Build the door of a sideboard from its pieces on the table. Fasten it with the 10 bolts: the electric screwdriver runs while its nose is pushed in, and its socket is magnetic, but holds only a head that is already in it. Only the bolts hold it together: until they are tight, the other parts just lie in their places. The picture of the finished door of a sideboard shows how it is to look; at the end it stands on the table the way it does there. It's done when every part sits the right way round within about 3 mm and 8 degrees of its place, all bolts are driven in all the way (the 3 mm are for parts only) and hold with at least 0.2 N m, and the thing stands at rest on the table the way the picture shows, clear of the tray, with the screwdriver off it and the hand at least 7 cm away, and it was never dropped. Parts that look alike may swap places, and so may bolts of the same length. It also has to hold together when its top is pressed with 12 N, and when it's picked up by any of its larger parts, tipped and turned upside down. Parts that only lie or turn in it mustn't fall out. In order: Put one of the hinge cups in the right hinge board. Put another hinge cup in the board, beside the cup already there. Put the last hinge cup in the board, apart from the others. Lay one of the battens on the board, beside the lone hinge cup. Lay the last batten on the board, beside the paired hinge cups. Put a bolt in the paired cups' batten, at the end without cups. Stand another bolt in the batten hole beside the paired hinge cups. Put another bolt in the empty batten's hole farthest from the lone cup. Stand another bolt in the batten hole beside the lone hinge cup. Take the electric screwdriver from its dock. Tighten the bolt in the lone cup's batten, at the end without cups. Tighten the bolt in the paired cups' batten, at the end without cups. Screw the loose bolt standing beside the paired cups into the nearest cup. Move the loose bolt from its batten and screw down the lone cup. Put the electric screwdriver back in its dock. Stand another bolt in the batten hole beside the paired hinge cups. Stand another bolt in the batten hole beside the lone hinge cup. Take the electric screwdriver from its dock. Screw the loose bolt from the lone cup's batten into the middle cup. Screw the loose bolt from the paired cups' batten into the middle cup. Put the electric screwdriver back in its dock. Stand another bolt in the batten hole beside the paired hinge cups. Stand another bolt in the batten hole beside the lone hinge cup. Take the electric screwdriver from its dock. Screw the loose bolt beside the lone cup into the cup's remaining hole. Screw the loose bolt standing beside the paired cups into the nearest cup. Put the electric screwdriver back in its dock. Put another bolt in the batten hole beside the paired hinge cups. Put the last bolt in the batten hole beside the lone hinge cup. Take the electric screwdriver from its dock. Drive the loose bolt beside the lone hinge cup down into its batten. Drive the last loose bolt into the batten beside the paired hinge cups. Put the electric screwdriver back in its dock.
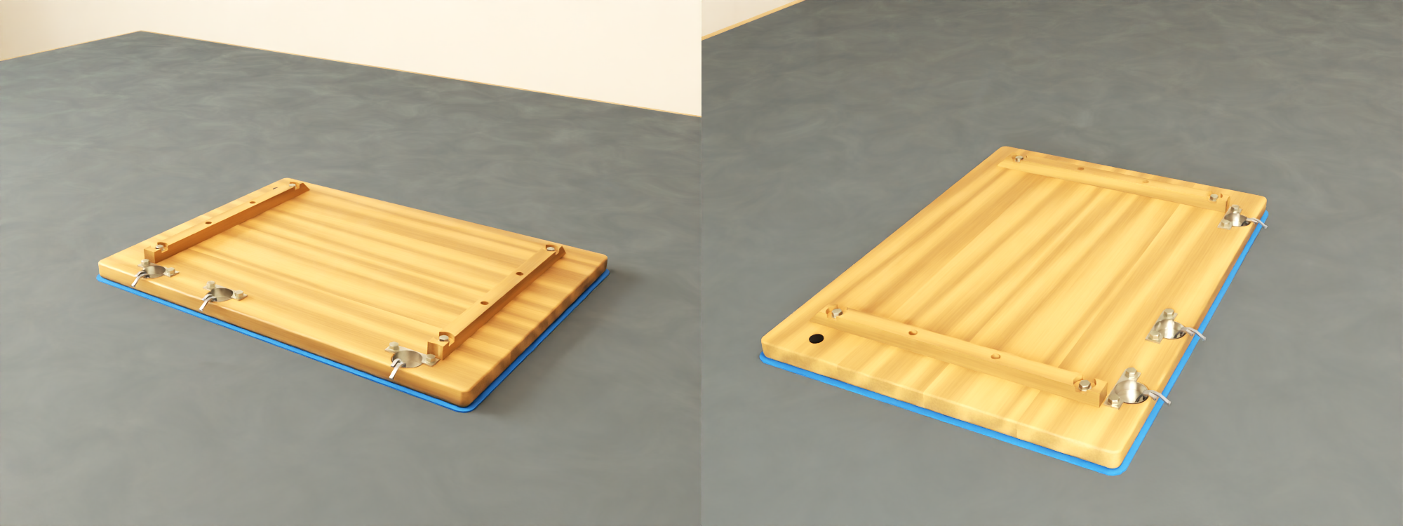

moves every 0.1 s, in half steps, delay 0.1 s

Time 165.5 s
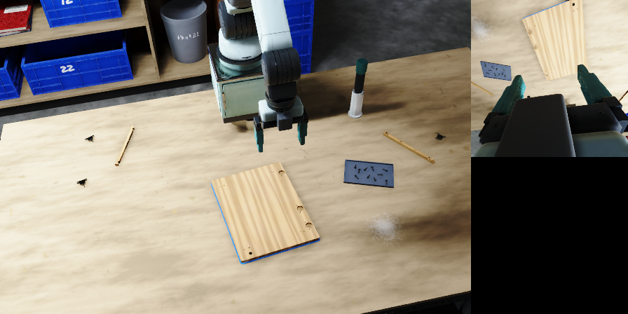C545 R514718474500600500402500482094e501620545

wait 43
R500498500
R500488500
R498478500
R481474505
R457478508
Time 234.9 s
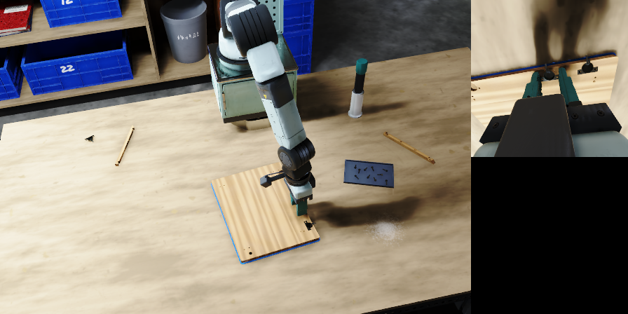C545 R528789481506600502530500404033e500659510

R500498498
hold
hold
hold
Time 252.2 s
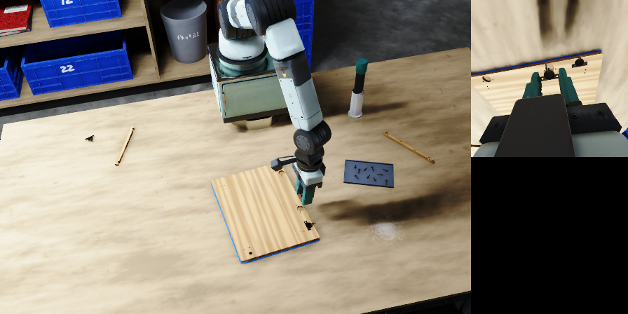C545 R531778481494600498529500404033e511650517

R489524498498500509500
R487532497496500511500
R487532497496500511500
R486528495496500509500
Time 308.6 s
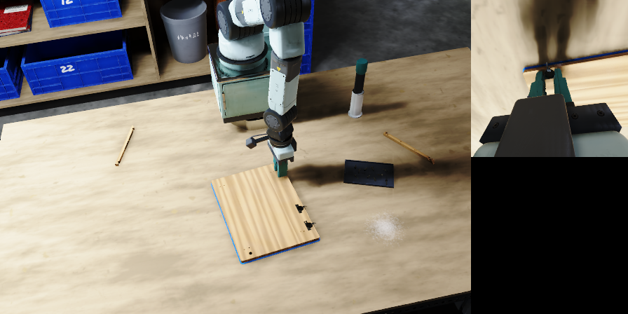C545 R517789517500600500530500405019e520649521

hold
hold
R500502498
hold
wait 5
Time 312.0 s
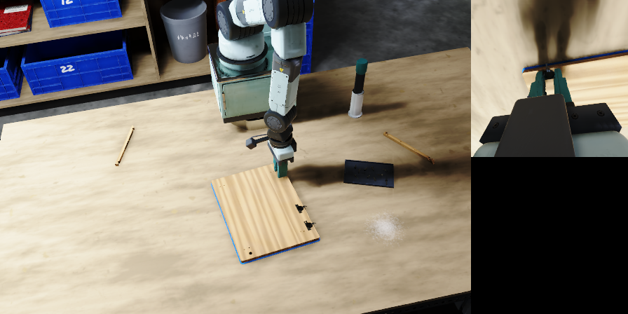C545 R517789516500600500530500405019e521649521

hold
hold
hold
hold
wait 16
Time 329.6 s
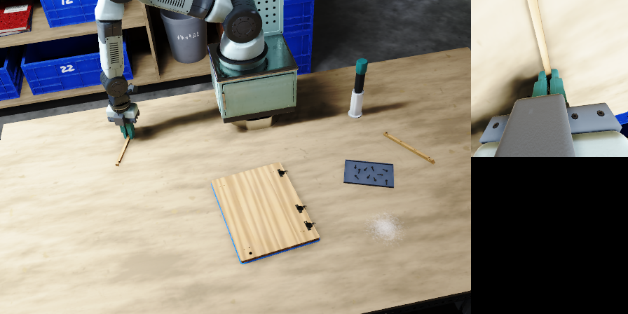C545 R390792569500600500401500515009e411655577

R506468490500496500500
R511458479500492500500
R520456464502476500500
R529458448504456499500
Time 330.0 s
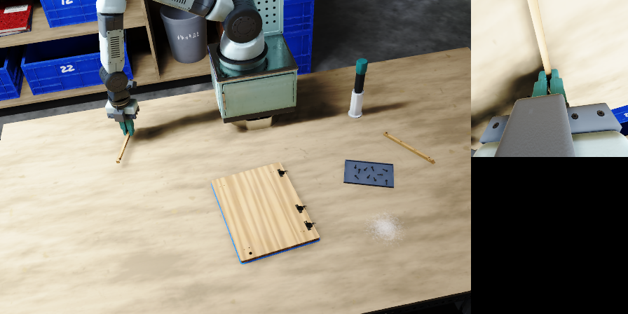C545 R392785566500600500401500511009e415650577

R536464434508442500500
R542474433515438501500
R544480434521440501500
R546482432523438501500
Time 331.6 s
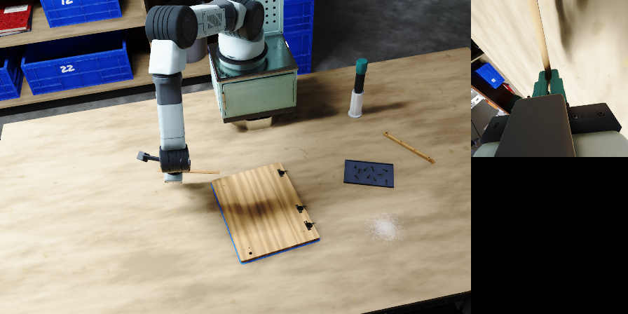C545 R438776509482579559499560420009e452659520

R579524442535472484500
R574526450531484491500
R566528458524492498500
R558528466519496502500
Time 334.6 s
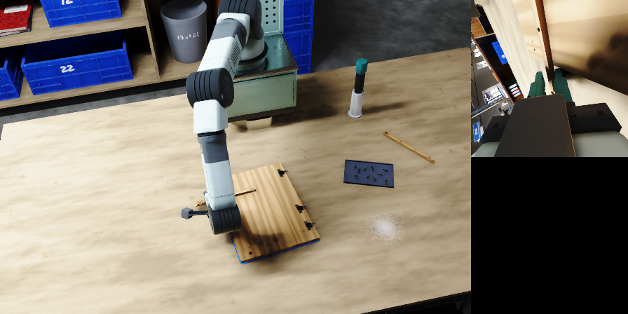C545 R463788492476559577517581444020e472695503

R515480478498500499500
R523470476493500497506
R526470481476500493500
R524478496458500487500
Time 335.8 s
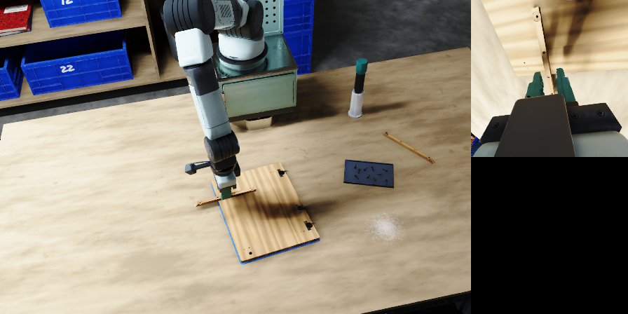C545 R474780492496599513530514406026e464650519

R508508508484500493500
R506508509
R503506505
R502504501
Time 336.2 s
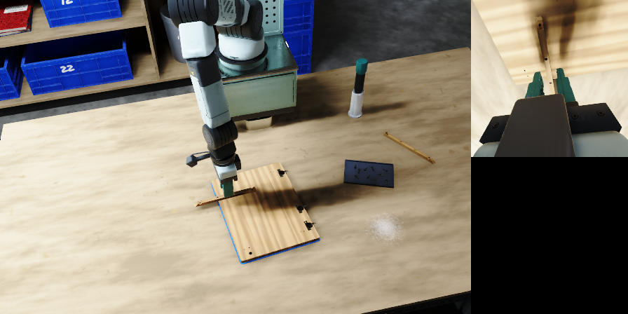C545 R476782494500600500530500405026e467646521

hold
R500500500
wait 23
R500502500
R498508500
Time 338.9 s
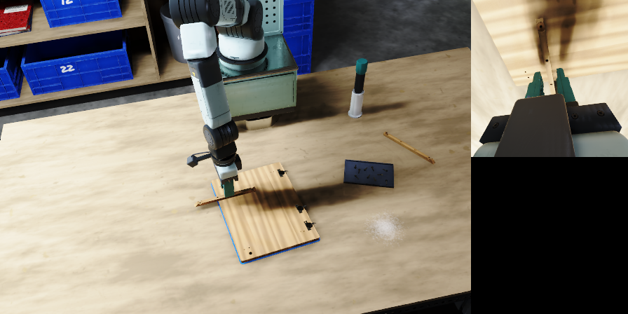C545 R477782494500600500530500405026e467647520

R496516499500502500500
R492524500500504500500
R490528500500504500500
R491522498
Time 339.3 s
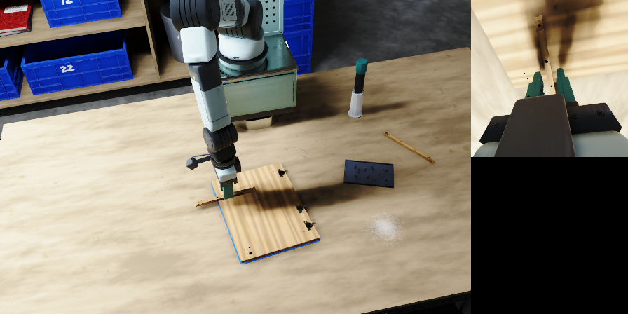C545 R476785494500600500529500404026e467649519

R496514499
R498506499
hold
hold
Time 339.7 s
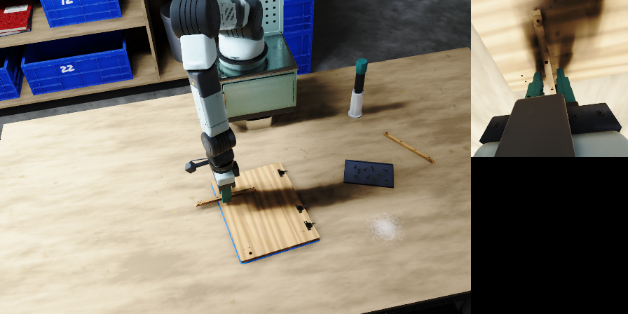C545 R474789494500600500528500404026e467652517

R500500500500500500474
hold
hold
hold
hold
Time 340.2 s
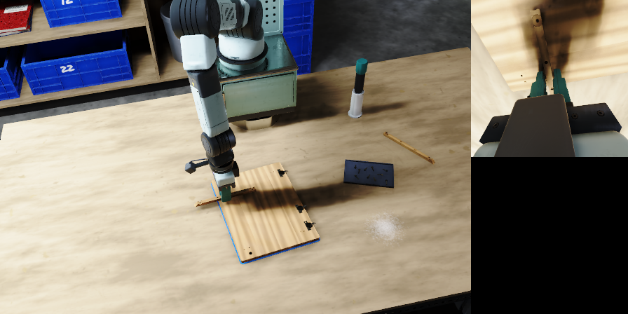C545 R474789494500600500528500404010e467652517

hold
hold
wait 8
R500494500
R500484500
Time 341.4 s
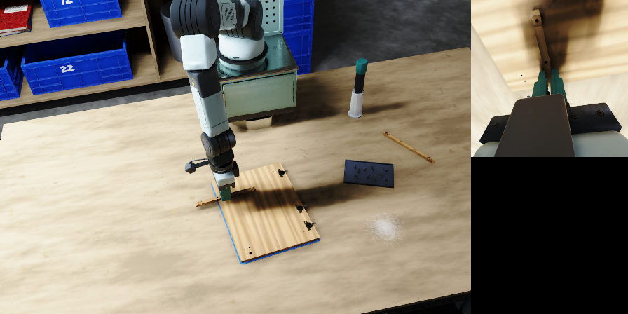C545 R474789494500600500528500404010e467652517

R506474507
R520470522
R536474539500498500500
R550484554
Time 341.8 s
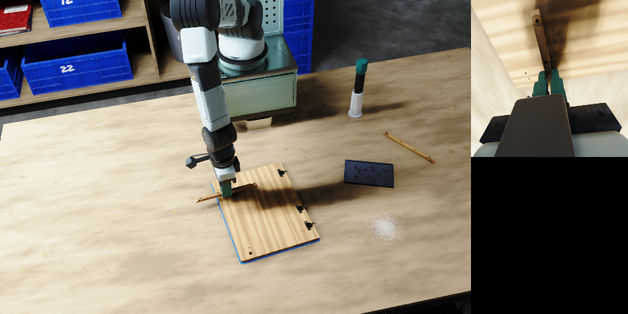C545 R476784496500600500528500404010e468647519

R555496561
R552506554502498500500
R543514543
R531522534
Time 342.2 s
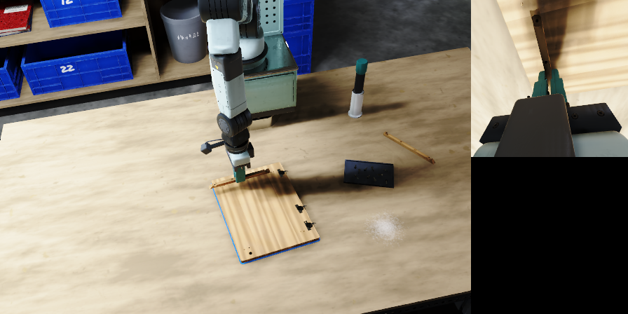C545 R487782507500600500529500404010e485643519

R518524523
R509518510
R505510503
R502504500
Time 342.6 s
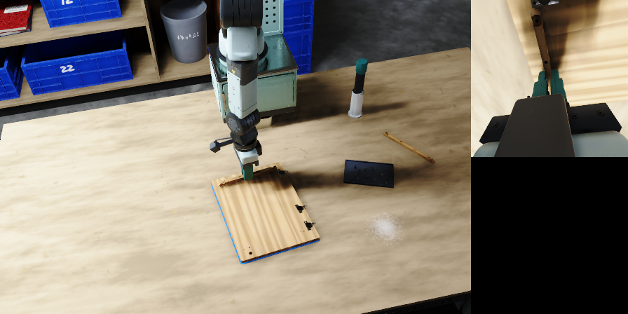C545 R491787512500600501530500404010e495647517

hold
hold
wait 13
R500502498
R500504498
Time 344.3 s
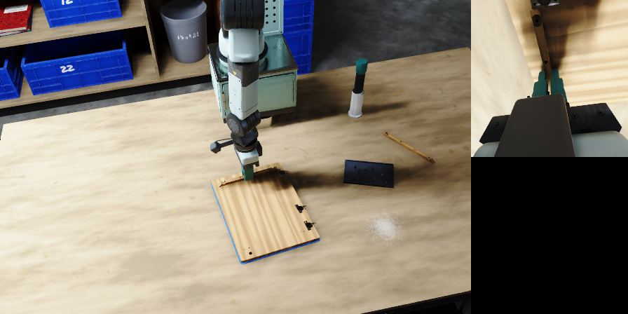C545 R492787512500600500530500404010e495647516

R500504500
R500506500
R500508500
R500506500
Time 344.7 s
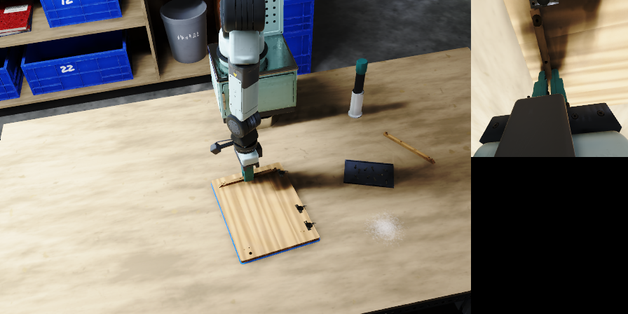C545 R492788512501600501530500405010e496648516

hold
hold
R500504500
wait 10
R500504500498500500514
R500504500498500500512
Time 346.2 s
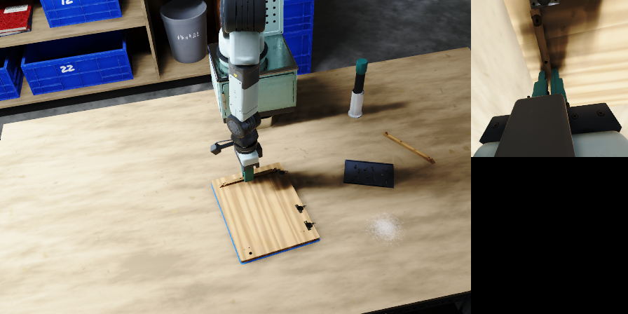C545 R492789512501600500530500405010e496649515

R500502500
hold
hold
hold
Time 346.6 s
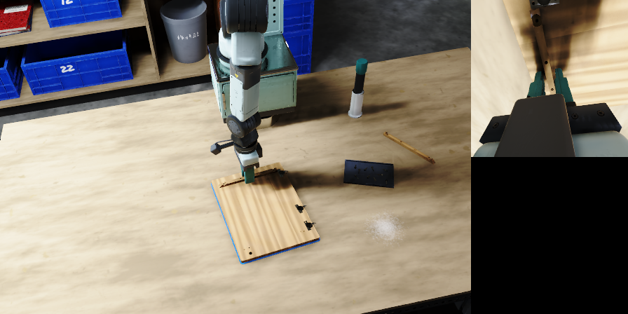C545 R492789512500600500530500405022e497649515

hold
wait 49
R500494500
R500484500
R511472502500498500500
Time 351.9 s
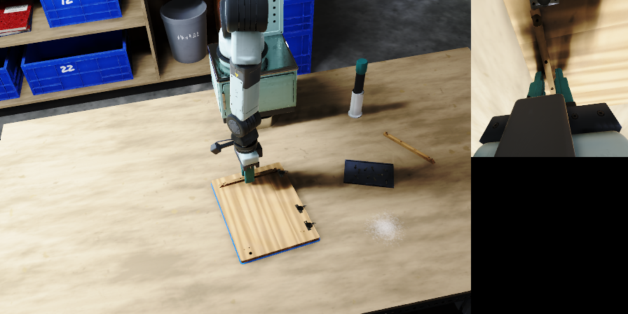C545 R492787512500600499530499405022e497647516

R527466508
R551464515500492500500
R574468518500486500510
R592472524500482500500
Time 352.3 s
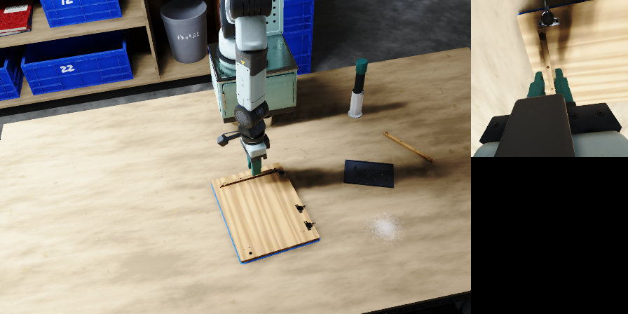C545 R499781514500600499534499406022e499642520

R598476524500482500500
R600480524500482500500
R602484525502482500500
R600490524502484500500
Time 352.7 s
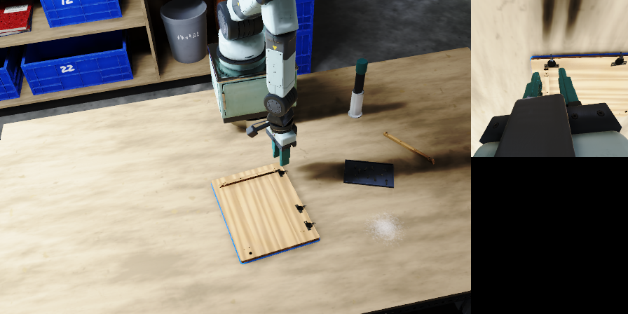C545 R520776519500600499546499411032e514637528

R601492526500484500500
R602492525500482500500
R600492524500482500500
R600494522500484500500
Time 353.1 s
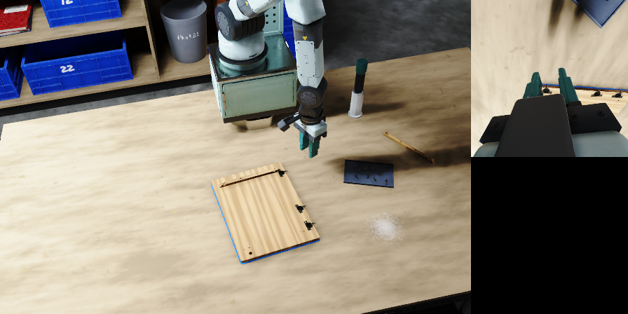C545 R541774524500600500556500417032e526636535

R604494523500482500500
R602496521500482500500
R602498521500482500500
R602498523500484498500
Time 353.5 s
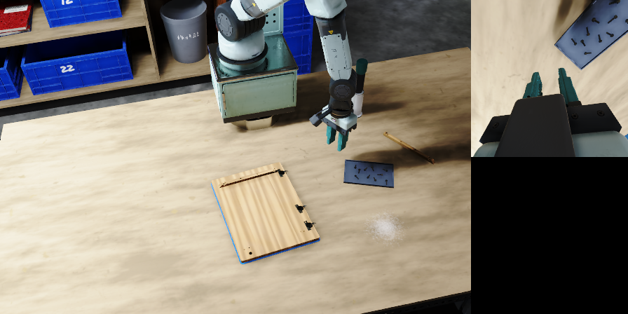C545 R563773528499600500567500425032e535638539

R602498525500484498500
R600500524500484500500
R600502524500484500500
R604504525502482500500
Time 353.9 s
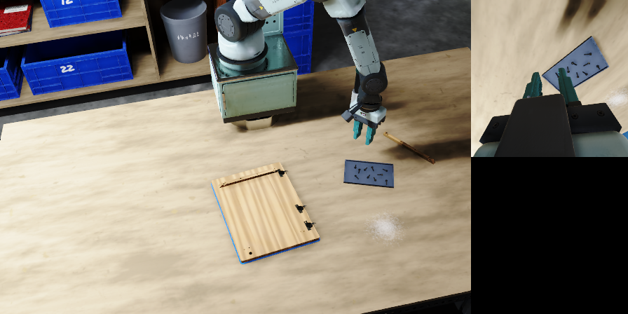C545 R584773533500600500575500434032e544642542

R605506527502482500500
R600510524500484500500
R598510524500486498500
R589512522500486498500
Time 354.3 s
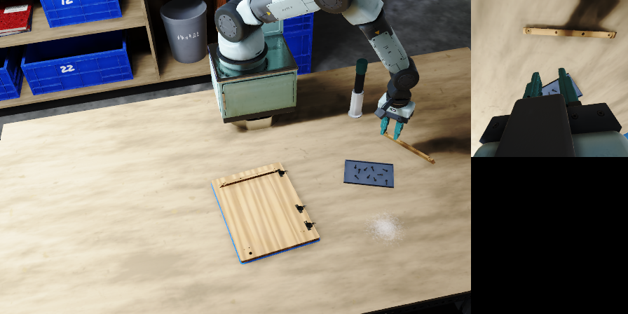C545 R606775538499600500583501444032e553651543

R574514518500490498500
R561518514500492498500
R545520510
R530518507
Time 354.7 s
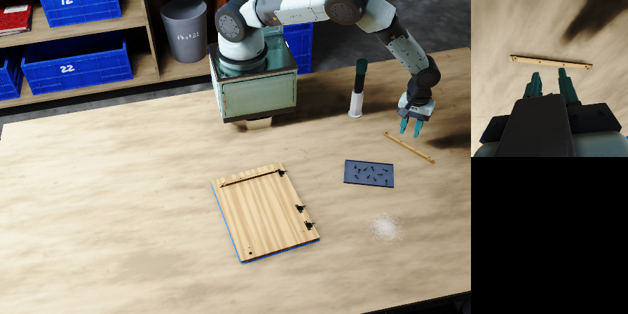C545 R620778542500600500586500449032e561661546

R515516505
R507510503
hold
R500500500
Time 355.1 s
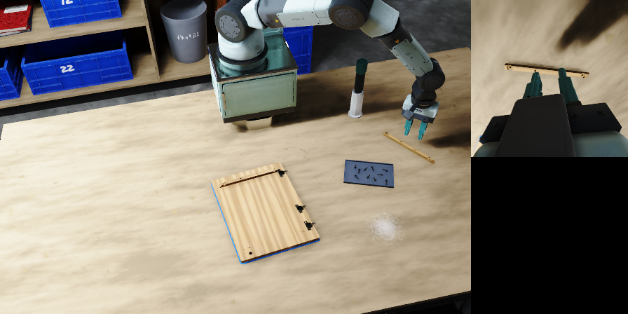C545 R624781543500600500586500449032e564666547

hold
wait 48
R500498500500504500500
R500496498500510500500
R500496498500520500500
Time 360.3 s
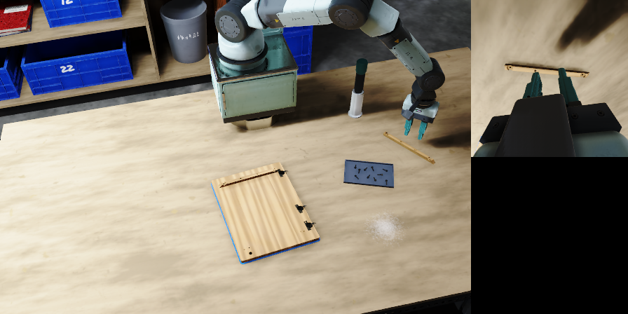C545 R623780543501600500585500448032e564666547

R500498498500530500494
R500498498500544500500
R499500494500556500500
R499500496500562500500
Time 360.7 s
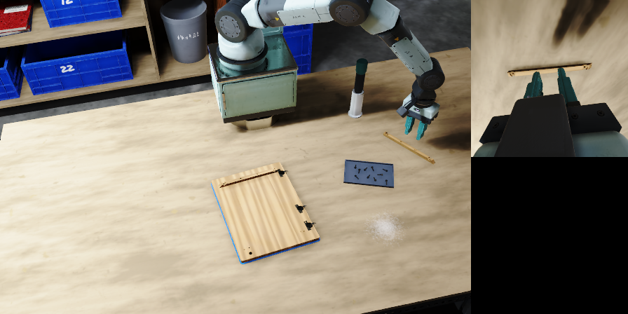C545 R623780542501600500569499428026e565664549

R499502496500566500500
R499502494500566500500
R499504494502564500500
R499504494502564500500
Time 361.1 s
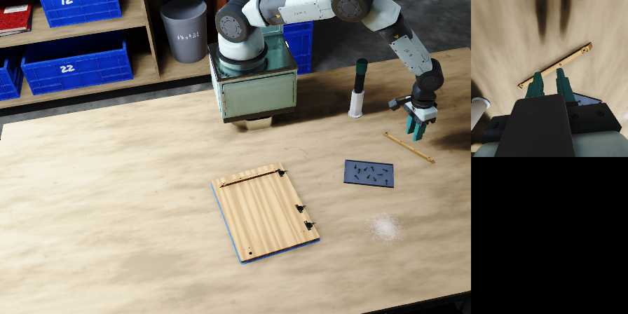C545 R623780541500600500528499404026e566664552

R497504497500566500500
R497506497500566502500
R499506496500566502500
R499508496500564500500
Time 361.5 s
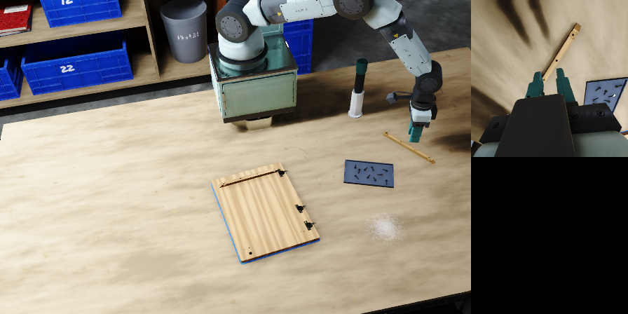C545 R623781540500600500480500402026e568664556

R499506496500560500500
R499506494500556500500
R501506496500550500500
R500506498500540500500
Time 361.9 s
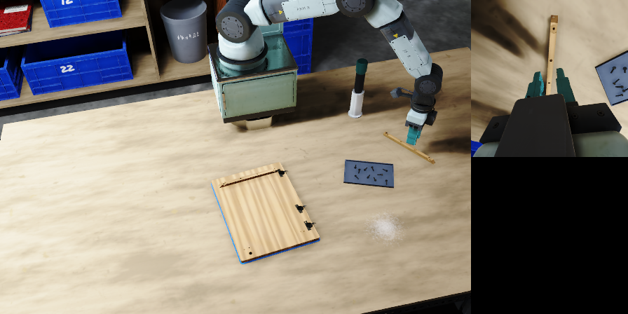C545 R623783539500600500441500419026e570665559

R497506497500532500500
R498506499500522500500
R500510500
R500508500500502500500
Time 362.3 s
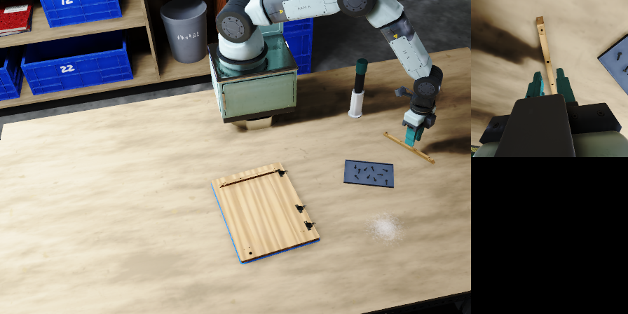C545 R622784539500600500425500434026e571665561

hold
hold
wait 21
R500504502
R499508502
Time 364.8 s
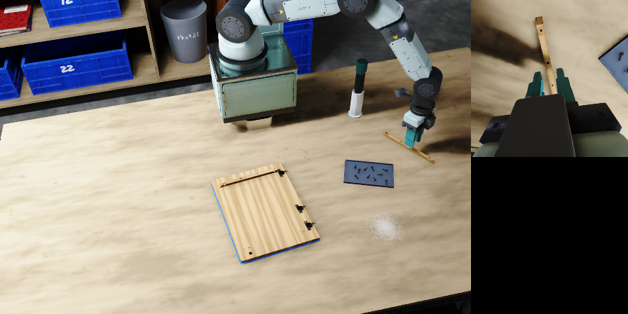C545 R622785539500600500425500434026e571666561

R497514503
R495518503
R495524503
R497524503
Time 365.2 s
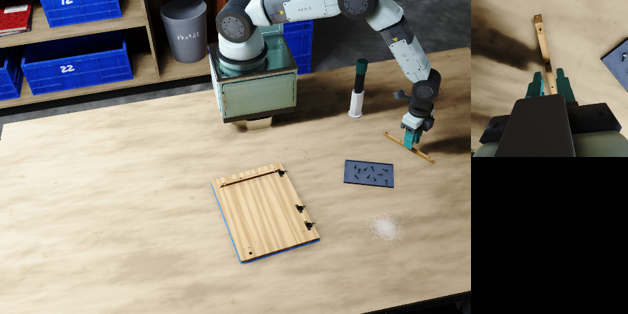C545 R622788539500600500425500434026e572668561

R499520502
R499514502
hold
R500502500
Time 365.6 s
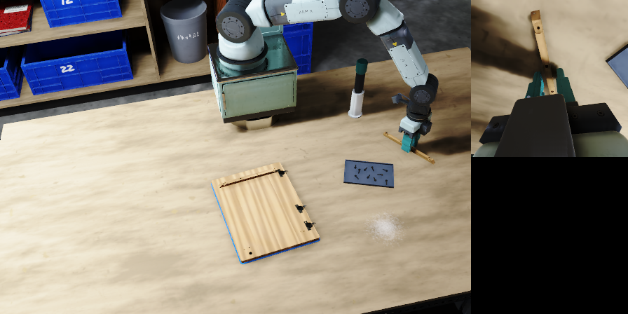C545 R621792540500600500425500434026e573671561

R500500500500500500474
hold
hold
hold
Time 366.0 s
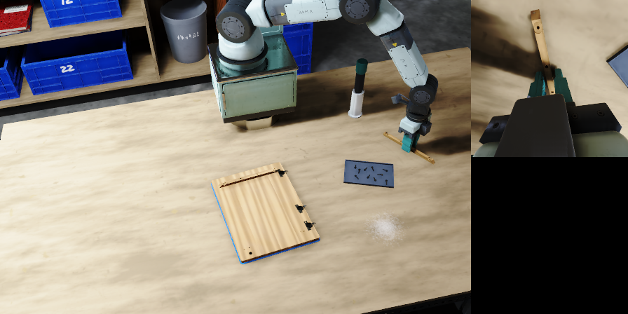C545 R621792540500600500425500434013e573671561

hold
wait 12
R500492498
R497482495
R484476485500506500500
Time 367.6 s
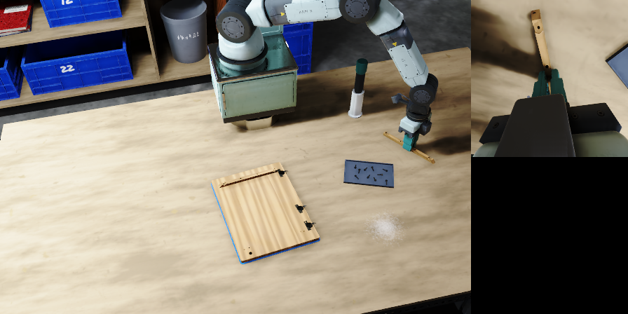C545 R621791540500600500425500434010e573670561

R470476476500512500500
R452480464500524500500
R440482453500536500500
R429484445500542502500
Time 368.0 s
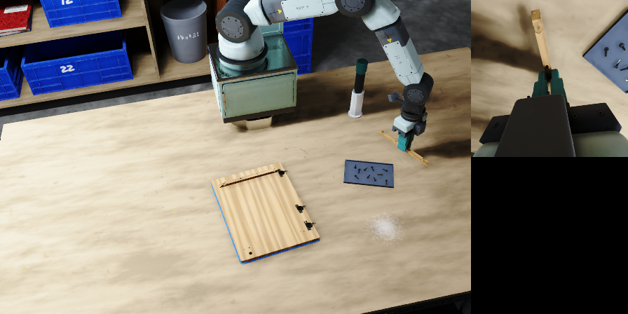C545 R613786534500600500417500444010e569664558

R424484440500544502500
R424484440500544500500
R426486439500544500500
R424486438500544500500
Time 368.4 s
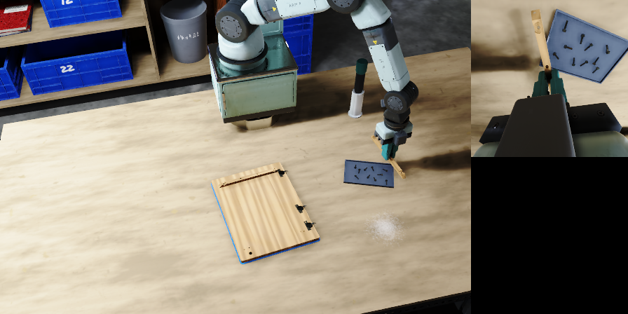C545 R596783520500600500403500477010e561656550

R421488436500544500500
R417490437500544500500
R417490437500544502500
R417492435500544500500
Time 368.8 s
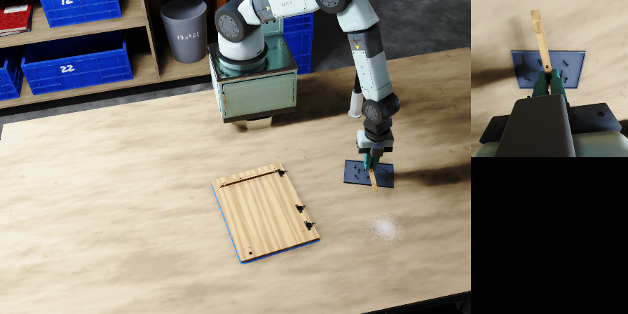C545 R581780509500600500400500505010e555653544

R419498437500542500500
R417500435500544500500
R417500437500544500500
R420500439500542500500
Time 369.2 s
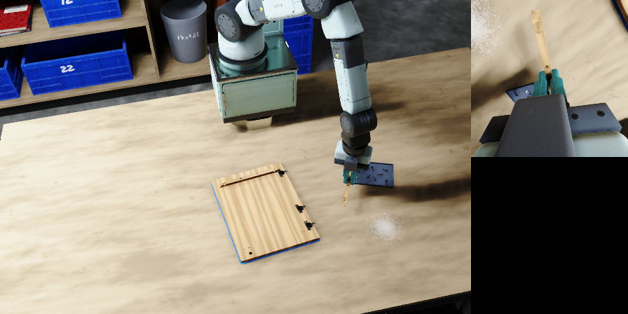C545 R564780495500600501407500536010e546652535

R417502437500542500500
R420502439500542500500
R420504439500542500500
R420506439500540500500
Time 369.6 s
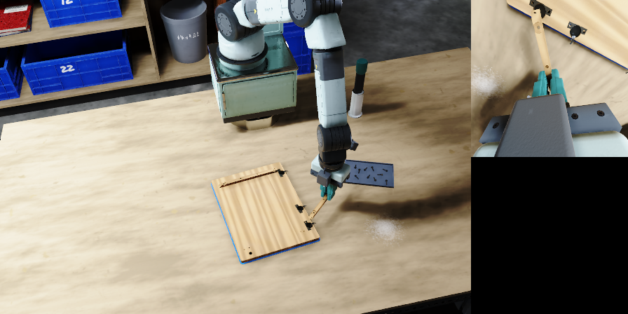C545 R546780482500600501422500563010e538653527

R417506437500540500500
R417508437498542500500
R417510437498542500500
R427512443500538500500
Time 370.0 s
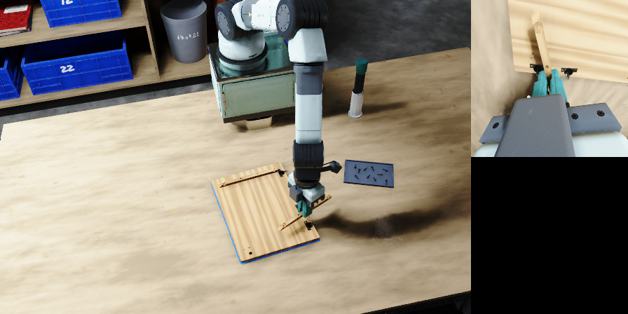C545 R529782469500600500445500583010e529658520

R431512444500536500500
R439514451500530500500
R447514459500522500500
R458514469500514500500
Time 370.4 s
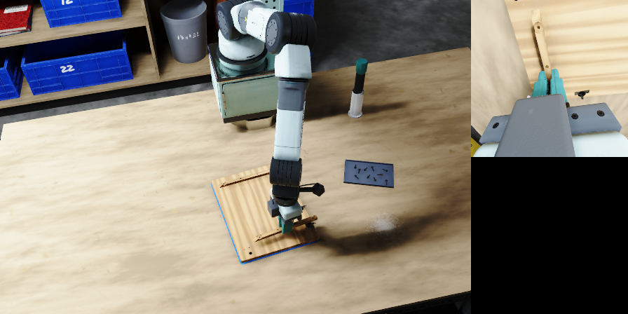C545 R515785458500600501466499594010e522664513

R470514478
R480512484
R492508492
R497504497
